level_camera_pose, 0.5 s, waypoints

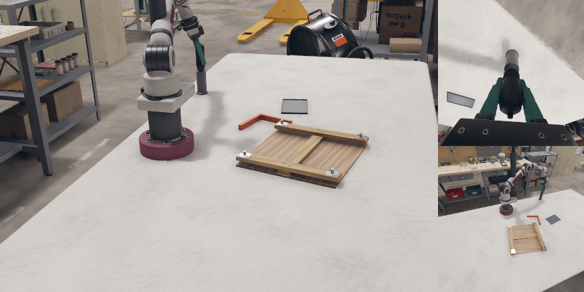R -85 521 1989, 27 96 6, -21 0 98, 36. Camera 1419, -1 41 91, 100 4 0
R479630747527596506479500598036

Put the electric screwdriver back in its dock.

R479631747527596506480500598060
